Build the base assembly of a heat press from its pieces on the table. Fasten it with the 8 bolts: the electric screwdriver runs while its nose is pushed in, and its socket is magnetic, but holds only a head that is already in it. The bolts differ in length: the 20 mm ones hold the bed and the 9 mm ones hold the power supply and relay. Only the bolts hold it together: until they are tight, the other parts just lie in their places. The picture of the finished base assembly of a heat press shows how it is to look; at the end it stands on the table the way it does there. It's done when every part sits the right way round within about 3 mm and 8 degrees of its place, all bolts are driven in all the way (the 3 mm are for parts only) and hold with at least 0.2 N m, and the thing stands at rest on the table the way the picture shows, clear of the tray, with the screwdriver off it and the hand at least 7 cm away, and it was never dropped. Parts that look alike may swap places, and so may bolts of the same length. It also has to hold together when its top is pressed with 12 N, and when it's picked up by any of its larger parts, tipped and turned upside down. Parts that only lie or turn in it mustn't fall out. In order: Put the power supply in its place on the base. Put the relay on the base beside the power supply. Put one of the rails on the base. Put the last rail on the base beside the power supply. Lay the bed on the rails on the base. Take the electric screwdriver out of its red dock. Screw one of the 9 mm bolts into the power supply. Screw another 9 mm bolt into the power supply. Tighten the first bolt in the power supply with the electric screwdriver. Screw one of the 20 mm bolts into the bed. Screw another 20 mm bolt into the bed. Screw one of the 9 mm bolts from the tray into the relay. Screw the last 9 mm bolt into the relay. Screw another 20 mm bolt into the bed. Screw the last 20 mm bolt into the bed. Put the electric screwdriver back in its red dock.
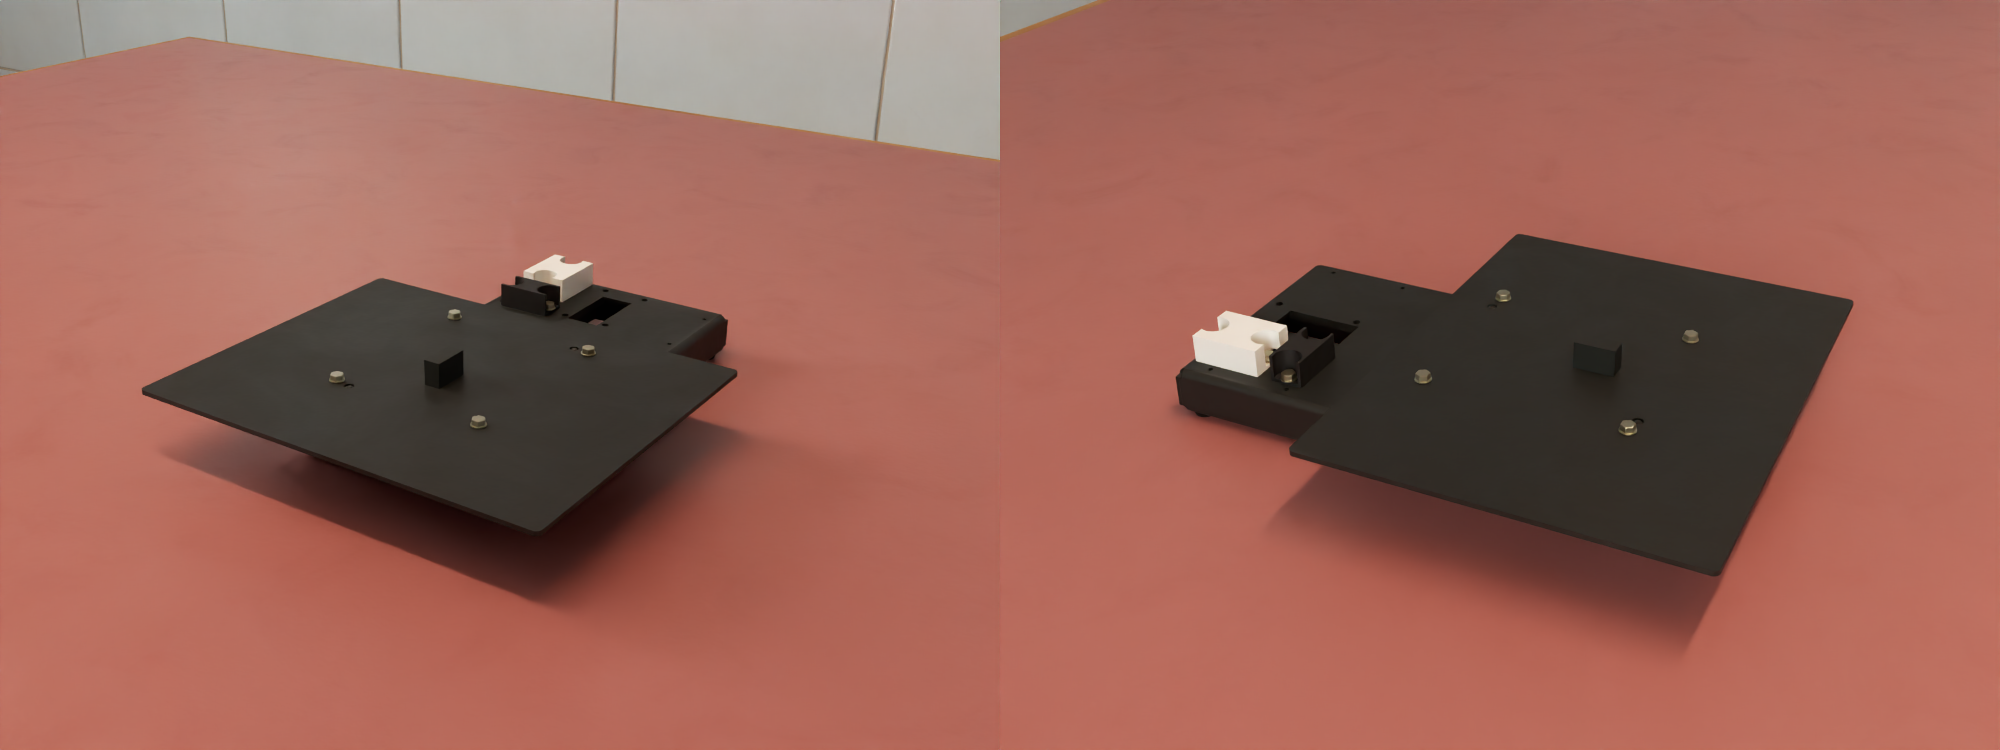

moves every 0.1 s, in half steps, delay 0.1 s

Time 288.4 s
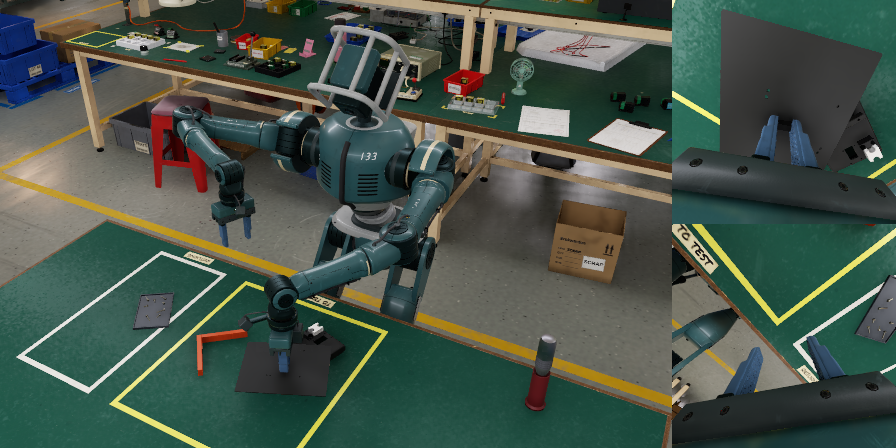C532 R427761643500600501419501441060e388698706 L465781539499600500519500598018e530716574

L455502521500564500500
L459506519500560500500
L466510516497550501500
L473512511497538501500
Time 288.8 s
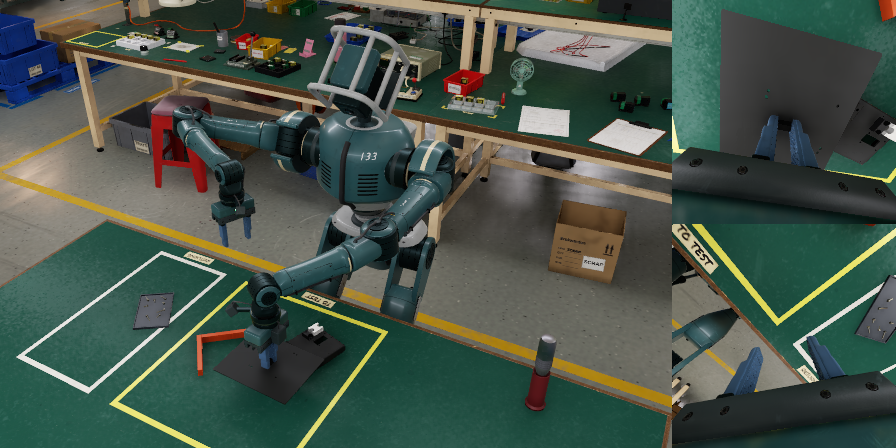C532 R427761643500600500419501441060e388698706 L456782543499600500560500580018e520718580

L483512508500524500500
L490512505500512500500
L496508502500504500500
hold
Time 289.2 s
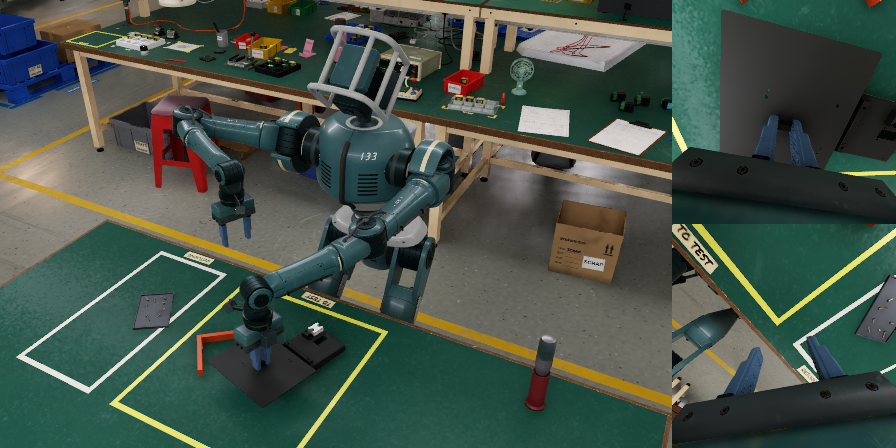C532 R427761643500600500419501441060e388698706 L452786544499600500572501569018e516720584

hold
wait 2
L500496500500502500500
hold
hold
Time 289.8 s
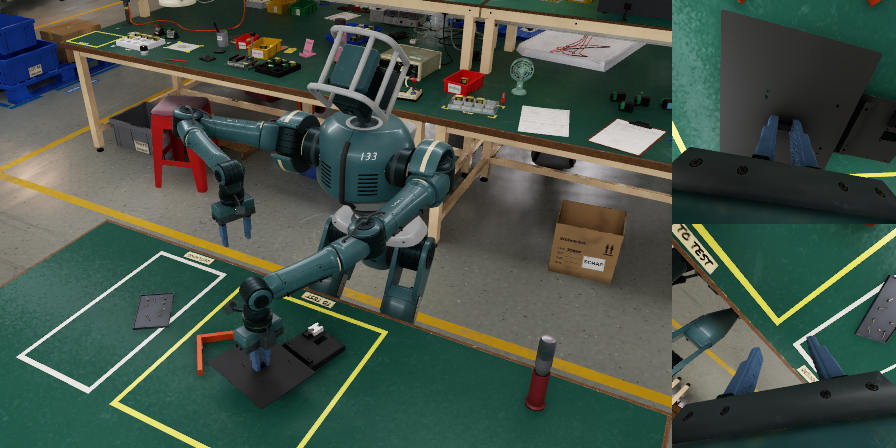C532 R427761643500600500419501441060e388698706 L452786544499600500573501569018e516720584

hold
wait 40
L504496505
L510496511
L520498518499500497500
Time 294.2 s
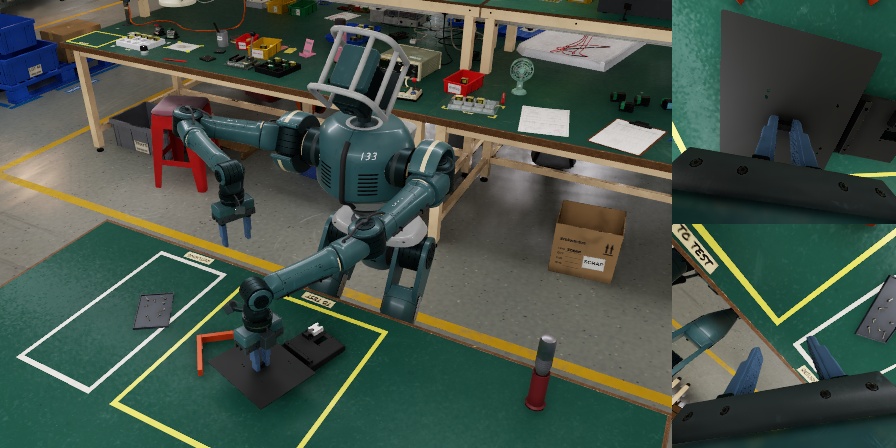C532 R427761643500600500419501441060e388698706 L453786545499600500573501569018e519720582

L528500523
L532502528
L532504531
L527504528
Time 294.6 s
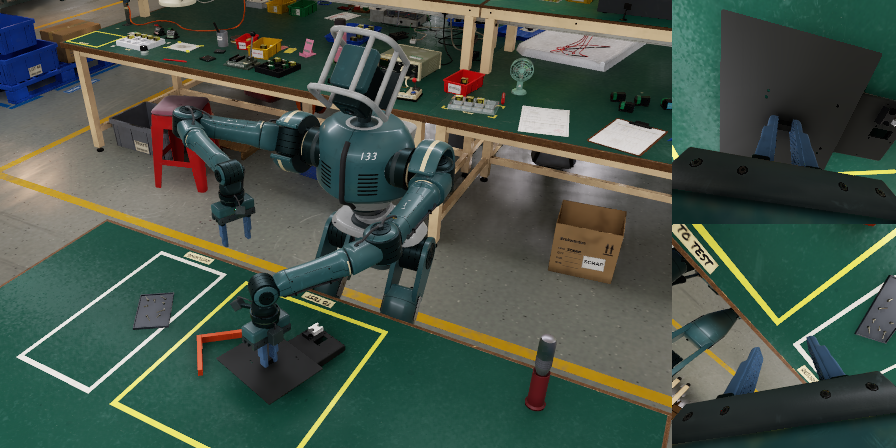C532 R427761643501600500419501441060e388698706 L458787550500600499573501569018e529719575

L520504520
L513504513501502498500
L506502509
hold
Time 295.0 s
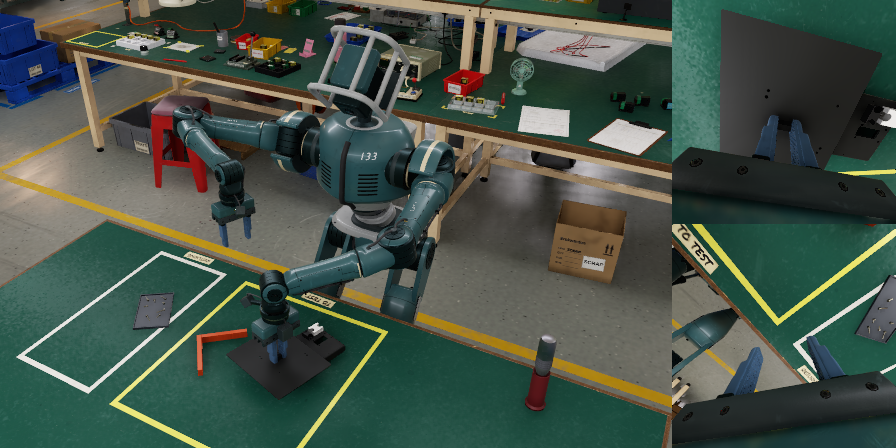C532 R427761643500600500419501441060e388698706 L462789554500600500573500568018e533720573

hold
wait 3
L502498501
L502500501
L500504500
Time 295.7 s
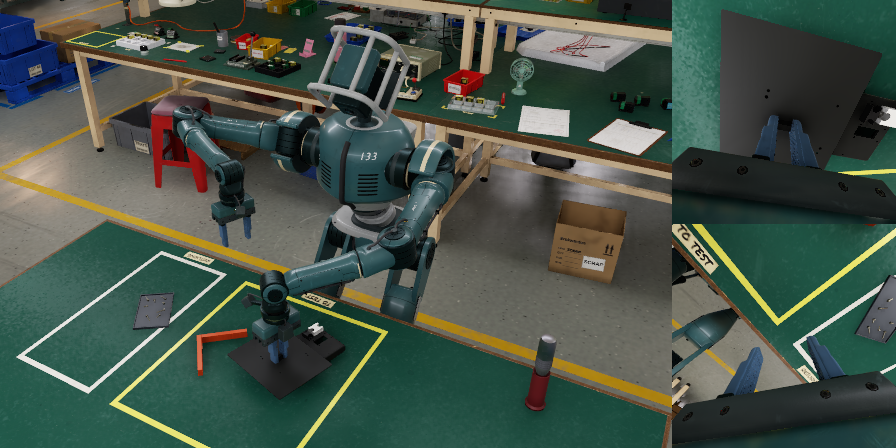C532 R427761643500600500419501441060e388698706 L462789554500600500573500568018e533720573

L498504499
L500502500
L501500498
L501500498
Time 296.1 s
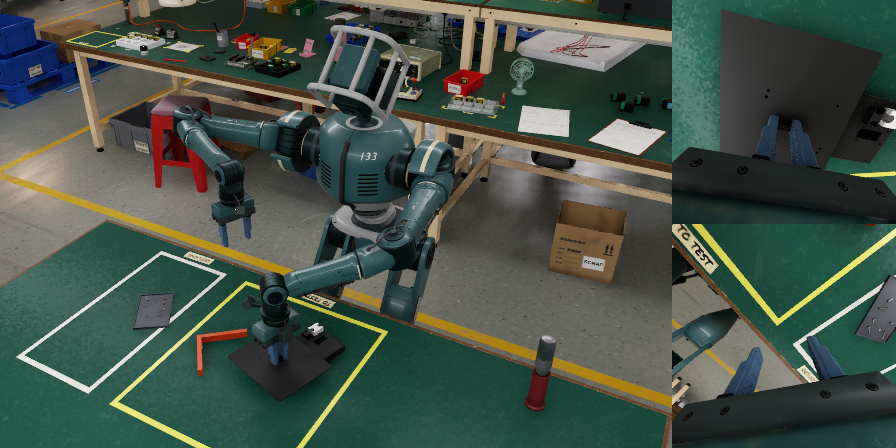C532 R427761643500600500419501441060e388698706 L462791554501600500573500568018e533721573

L500500500
hold
L500498500
L500498500
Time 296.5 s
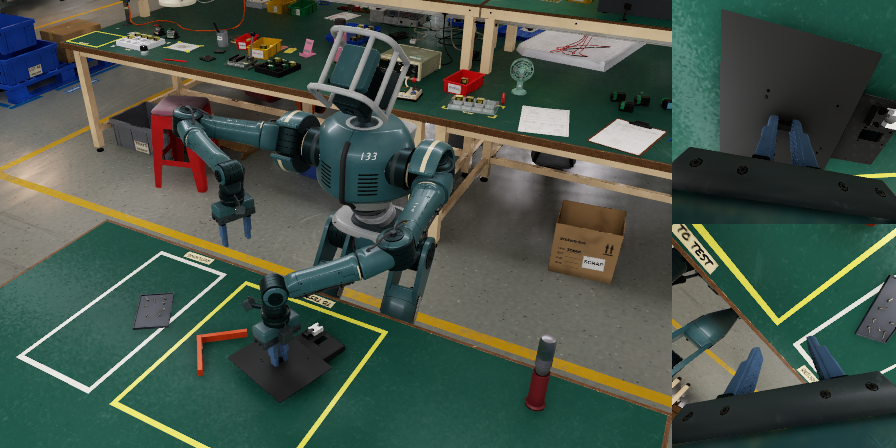C532 R427761643500600500419501441060e388698706 L462791554501600500573500568018e533721574

L502500501
hold
hold
L500502500
L500504500
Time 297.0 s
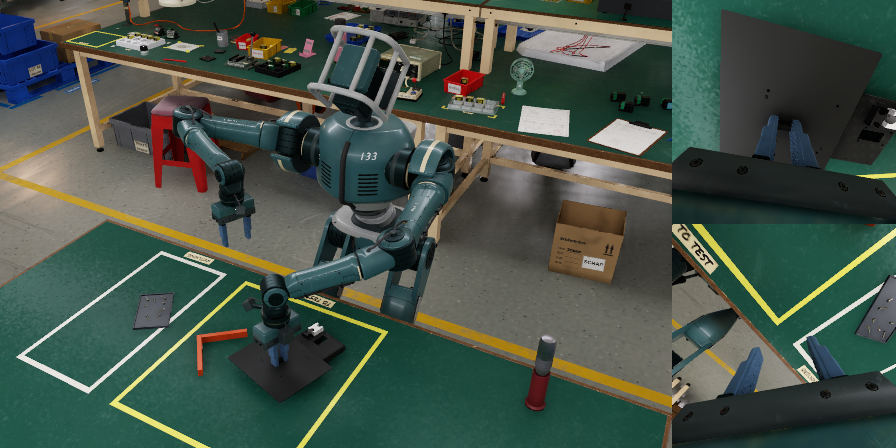C532 R427761643500600500419501441060e388698706 L462792554500600500573500568018e533721573

hold
L500496500
hold
L500496500500500500500
hold
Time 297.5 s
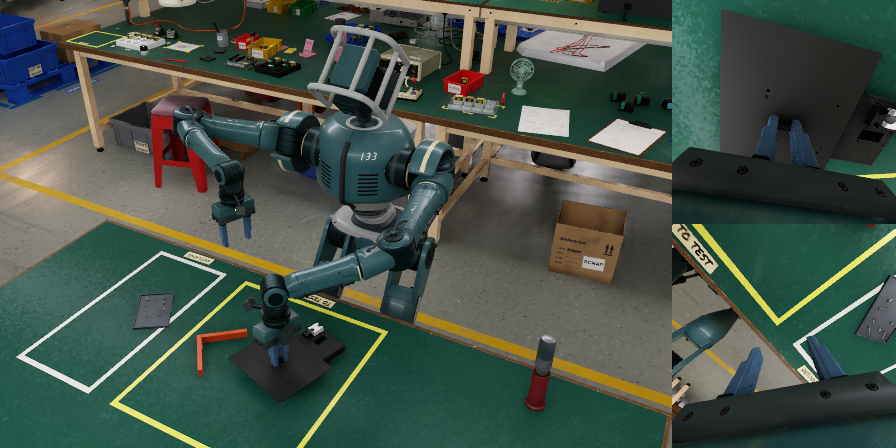C532 R427761643500600500419501441060e388698706 L462792554500600500573500568018e533721573

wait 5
L502500501500500500515
hold
hold
hold
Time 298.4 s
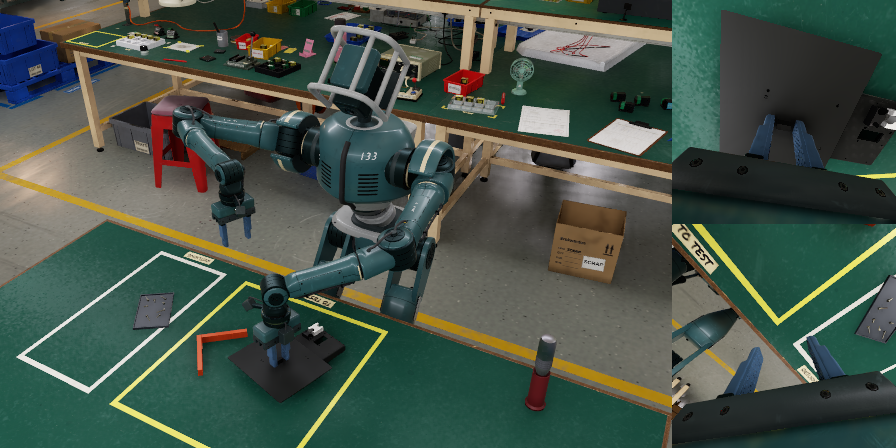C532 R427761643500600500419501441060e388698706 L462791554500600500573500568033e533721573

hold
L500498500
L500496500
L499488502
L499480502
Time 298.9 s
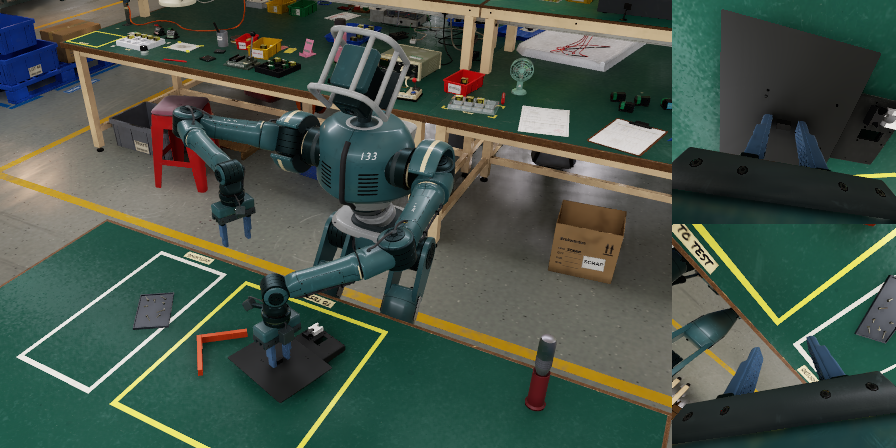C532 R427761643500600500419501441060e388698706 L462791554500600500573500568033e533721573

L500472500
L500470500
L500472500
L500478500
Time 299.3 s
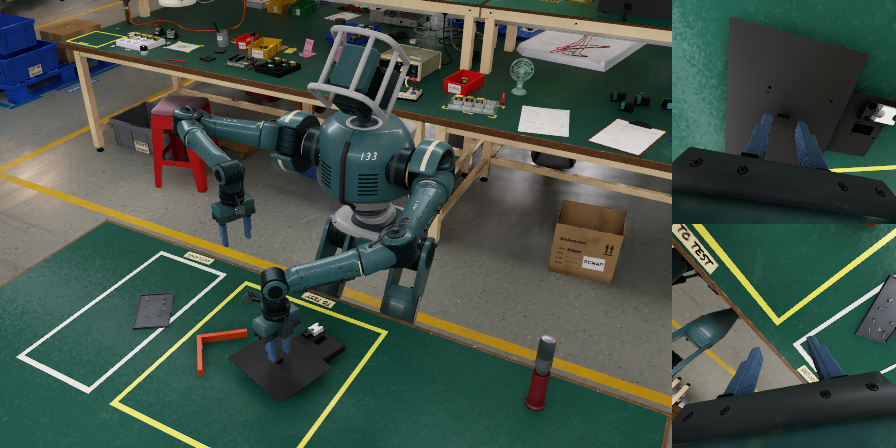C532 R427761643500600500419501441060e388698706 L462785554500600500573500568033e534718573

L500488500
hold
hold
hold
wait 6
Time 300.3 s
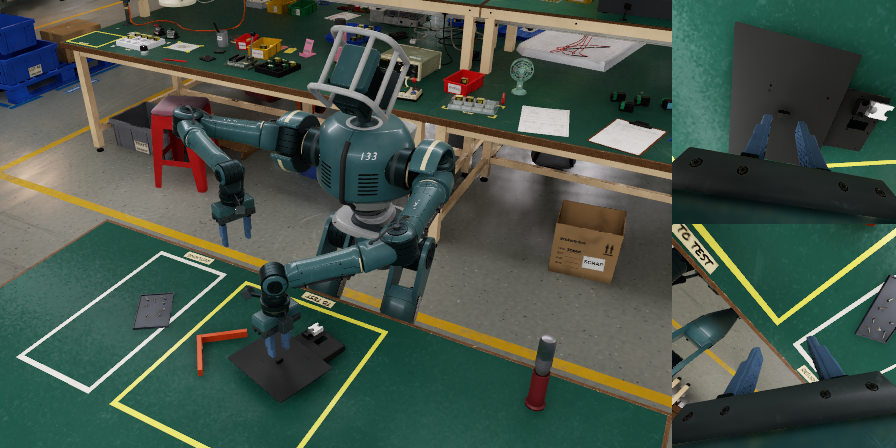C532 R427761643500600500419501441060e388698706 L462783554500600500573500568033e534717572

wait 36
L503498499
L513494499
L529488495500498500540
L549480491500498500540
L568474487500498500540
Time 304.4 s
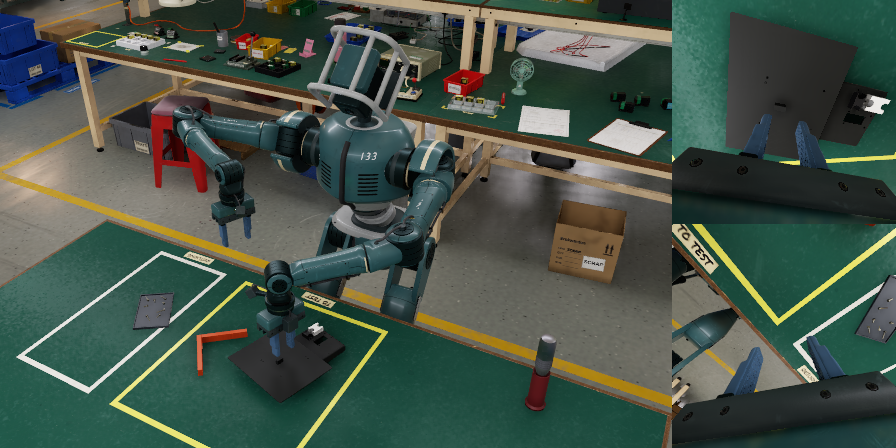C532 R427761643500600500419501441060e388698706 L468781553500600500573500569043e540715570

L584468485500498500533
L594466485
L596466481500498500500
L596468481503496499500
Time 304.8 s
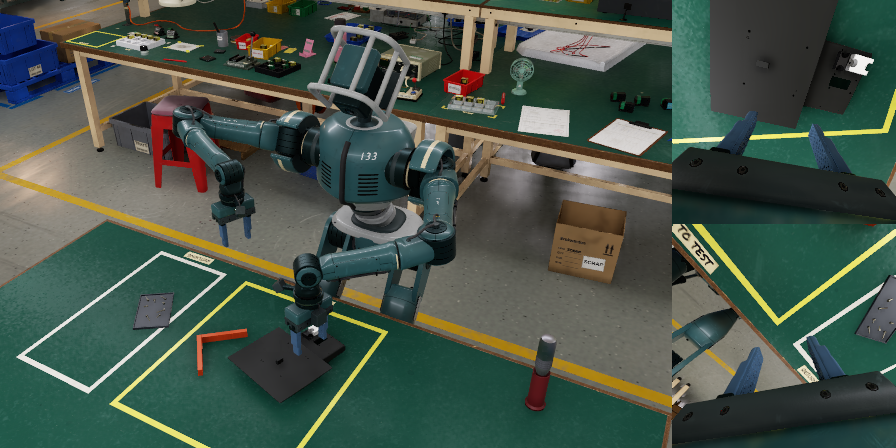C532 R427761643501600500419501441060e388698706 L487774550500600499572501570076e560711566

L597470483
L597470483501498498500
L597470483500498500500
L595470483500498500500
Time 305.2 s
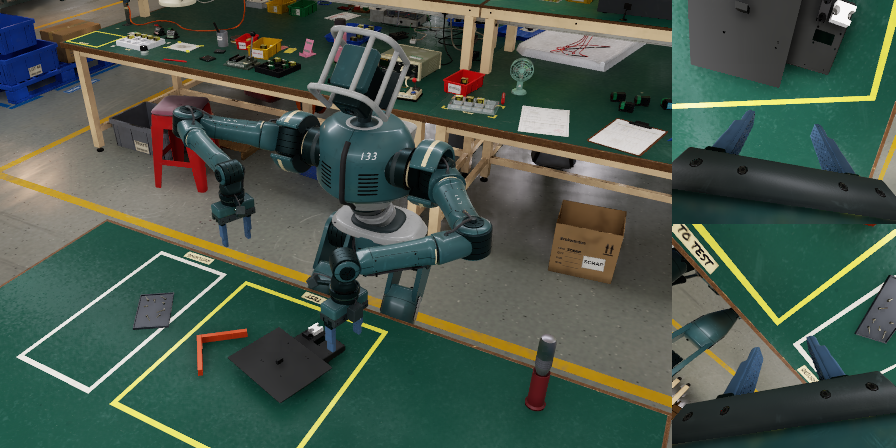C532 R427761643501600500419501441060e388698707 L507767547500600500570500571076e580708567

L595470483501496498500
L595472483
L597472483501498498500
L600472482500498500500e575488535
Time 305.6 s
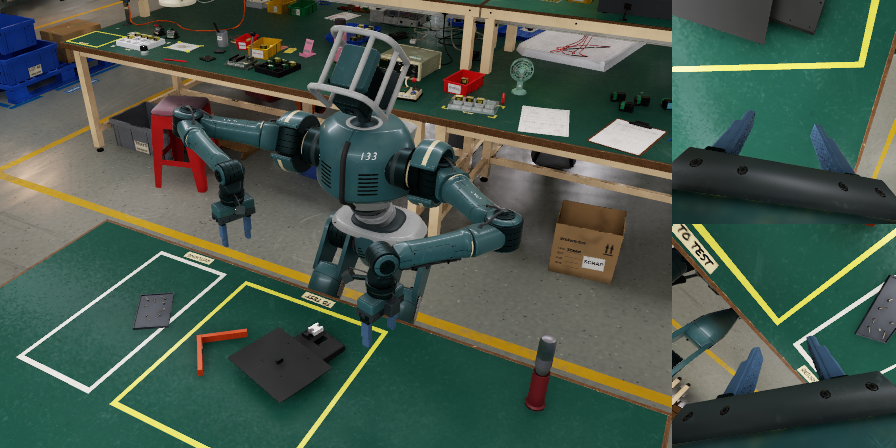C532 R427761643501600500419501441060e388698707 L528761543500600500569500572076e597707573

L599474481
L596476481500498500500
L595476483501496498500
L596478484
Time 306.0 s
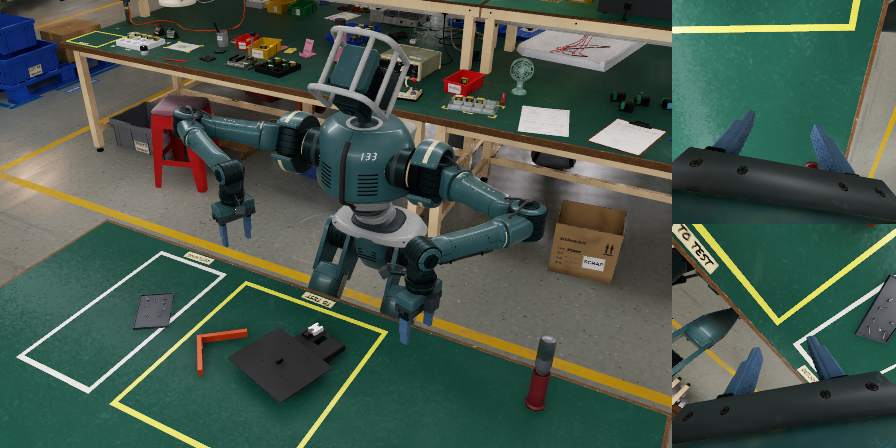C532 R427761643501600500419501441060e388698707 L548756540500600500568500574076e611706581

L597476483500498500500
L597476483500496500500
L596478484
L596480484
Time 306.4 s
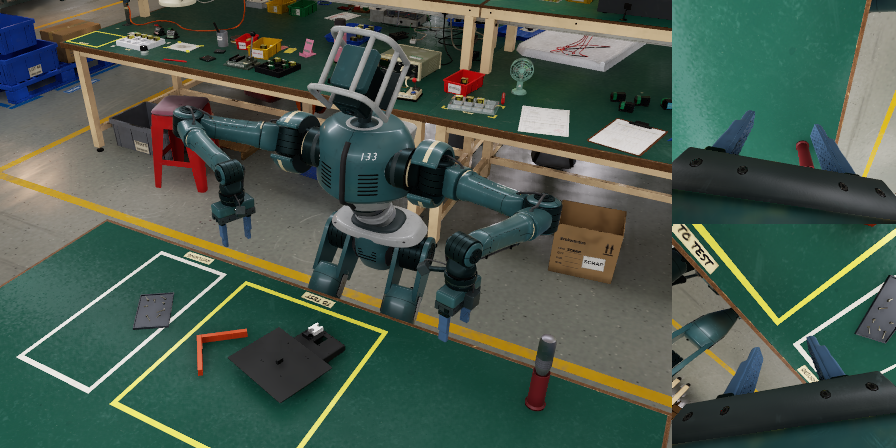C532 R427761643500600500419501441060e388698707 L569751536499600500566500575076e621707590

L596480484500498500500
L596480484501496498500
L595482483
L595484483498498499500
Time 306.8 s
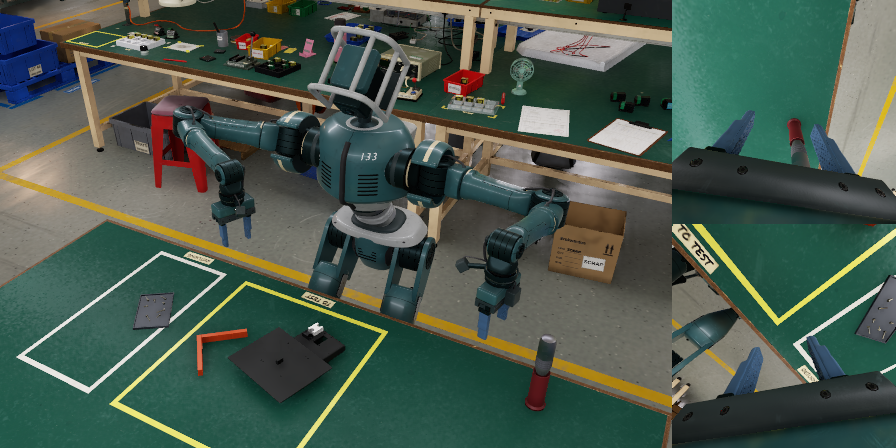C532 R427761643500600500419501441060e388698707 L589747533500600501565500576076e626708596

L596486481498498499500
L592488484500496500500
L579494485
L563500488
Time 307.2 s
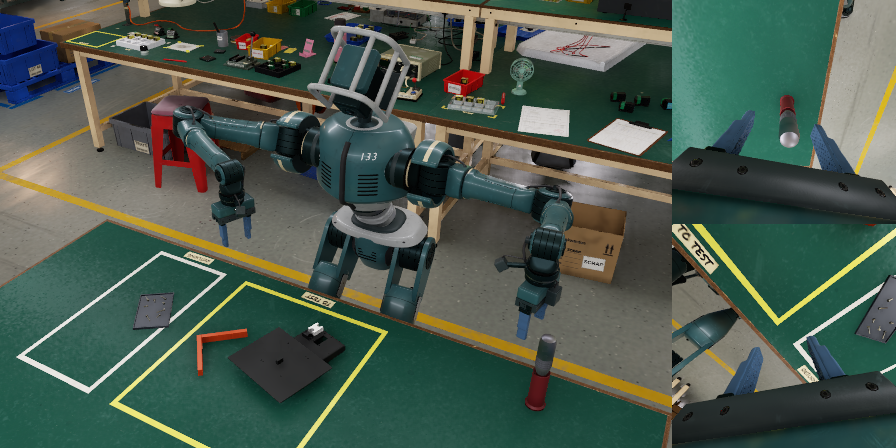C532 R427761643500600500419501441060e388698706 L608744530499600500563500577076e629708600

L542504491
L525504495
L510504499
hold
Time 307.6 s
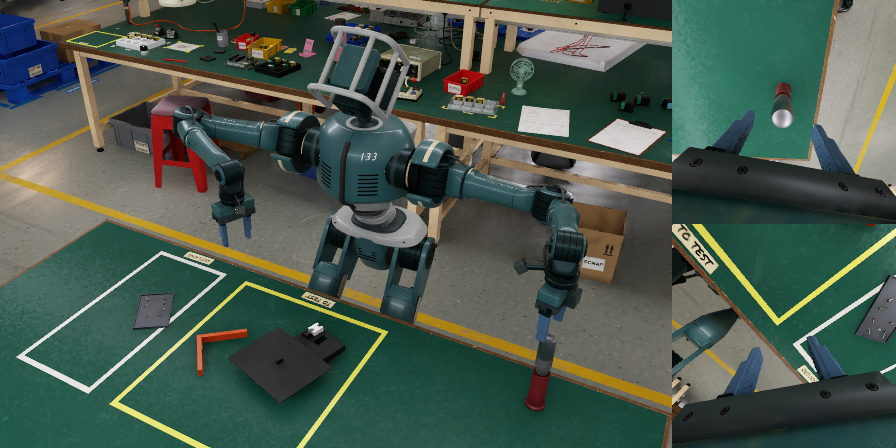C532 R427761643500600500419501441060e388698706 L614745529499600500563500577076e629709600

L498502499
hold
hold
hold
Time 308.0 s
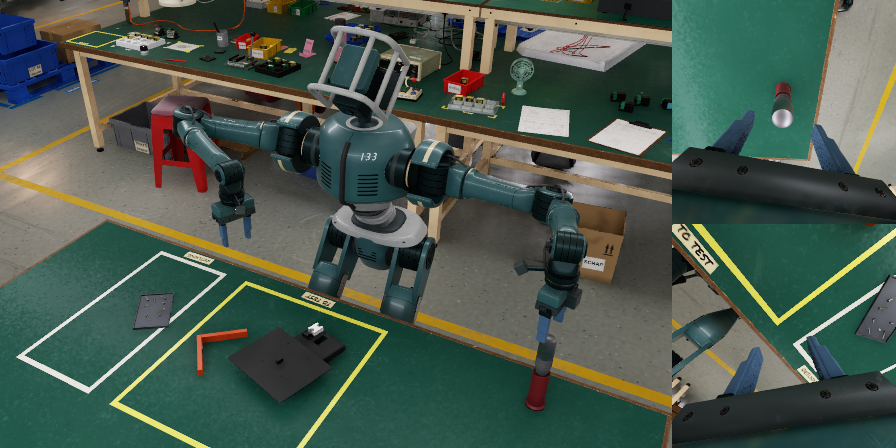C532 R427761643500600500419501441060e388698706 L614745529499600500563500577076e629709600

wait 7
L500504500
L501510498
L501520498
L502530497500498500480
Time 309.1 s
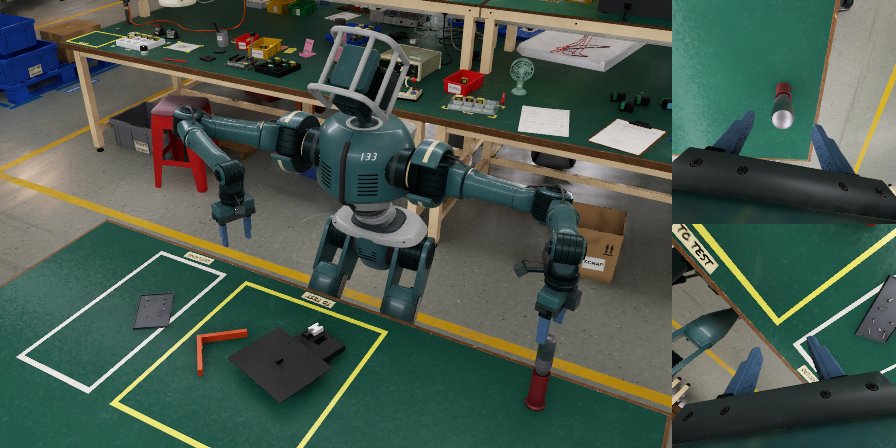C532 R427761643500600500419501441060e388698706 L614747529499600500563500577076e629709600

L502542497
L503552499
L500558500
L500558500
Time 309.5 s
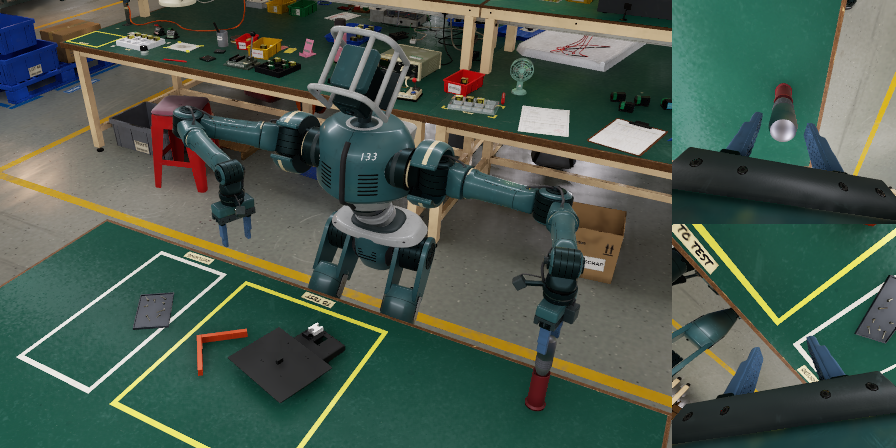C532 R427761643500600500419501441060e388698706 L615758528500600500563500578056e630710602

L500552500
L500542500
L500532500
L500524500
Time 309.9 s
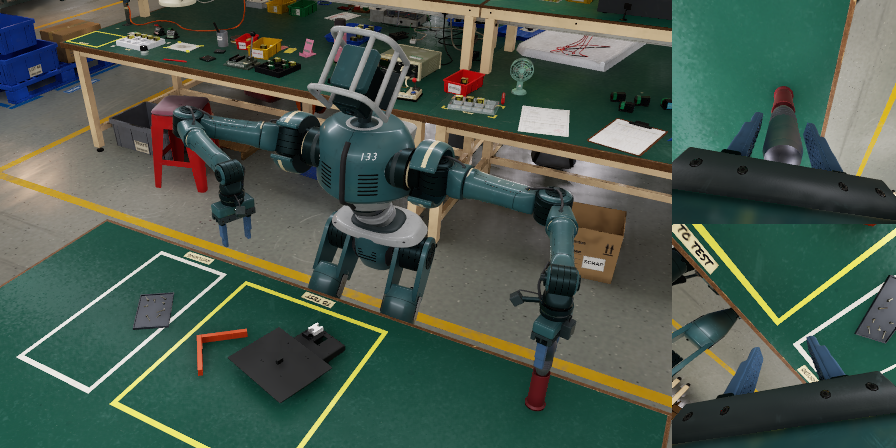C532 R427761643500600500419501441060e388698706 L615767528500600500563500578056e630710602

L500516500
L500510500
hold
hold
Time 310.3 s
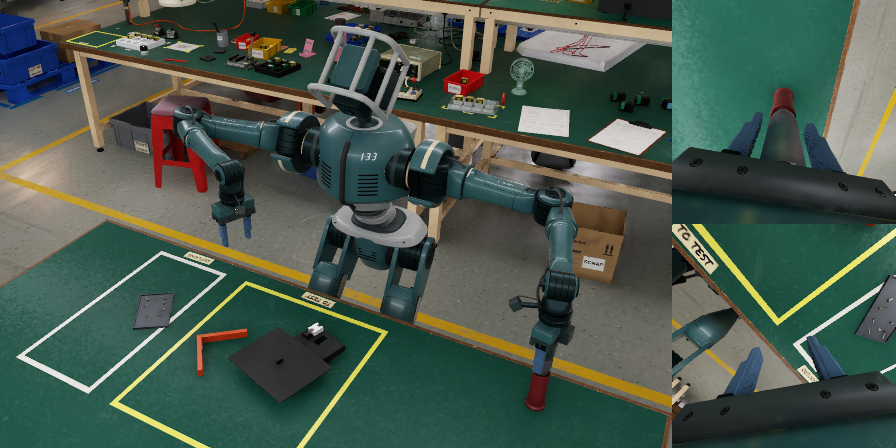C532 R427761643500600500419501441060e388698706 L615770528499600500563500578056e630710602

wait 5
L500500500500500500460
L500500500500500500460
L500500500500500500460
L500500500500500500460
L500500500500500500461
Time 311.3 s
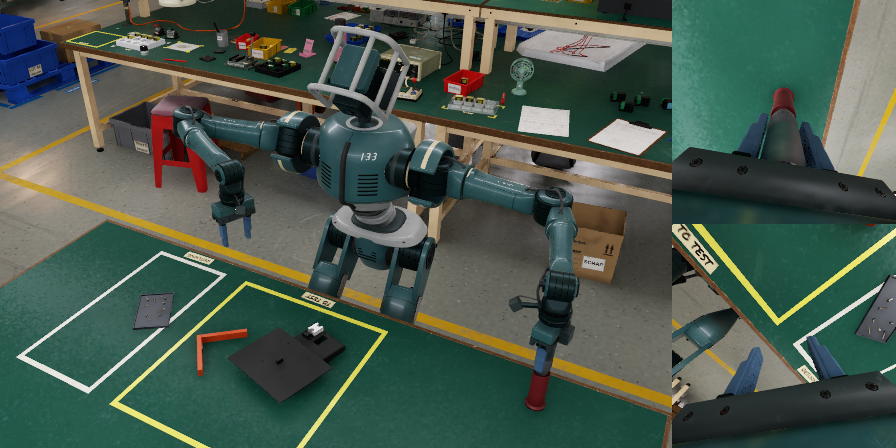C532 R427761643500600500419501441060e388698706 L614769528499600500563500578037e630710602

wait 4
L502498501
L502494501
L500482500
L500466500
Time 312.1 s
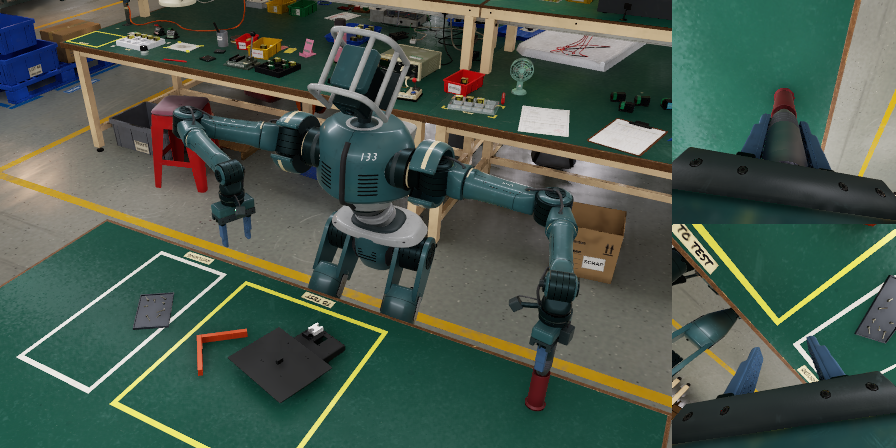C532 R427761643500600501419501441060e388698706 L615768528499600500563500578037e630710602

L498448499
L498434499
L498424499
L499422502
